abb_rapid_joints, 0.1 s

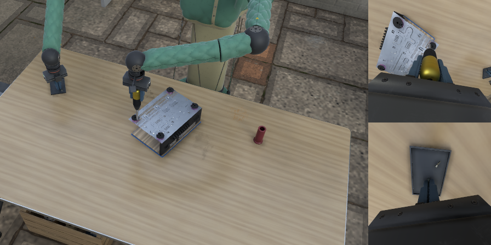R joints 91 68 -121 87 -88 60 146, 733 -633 15, -1 1 -100, -79 61 1, 2. L joints 96 12 -100 77 -83 82 -115, 863 -122 269, 0 0 -100, 0 -100 0, 37. Torso joints 706. Base. Camera 1972 364 1554, -62 -15 -77, -31 95 7
T_ROB_R: MoveAbsJ [90.8,68.1,-120.5,87.3,-88.4,60.0,146.1], vmax, fine, tool0;
T_ROB_R: g_MoveTo 2.3;
T_ROB_L: MoveAbsJ [96.0,11.7,-100.2,77.2,-82.7,82.0,-115.5], vmax, fine, tool0;
T_ROB_L: g_MoveTo 36.7;
Set_torso [705.6];
Set_base [0.0,0.0,0.0];

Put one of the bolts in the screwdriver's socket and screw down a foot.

T_ROB_R: MoveAbsJ [91.4,68.4,-120.4,87.7,-88.4,60.7,146.1], vmax, fine, tool0;
T_ROB_R: g_MoveTo 4.8;
T_ROB_L: MoveAbsJ [94.4,11.9,-97.4,77.1,-84.7,84.2,-115.3], vmax, fine, tool0;
T_ROB_L: g_MoveTo 1.5;
Set_torso [697.5];
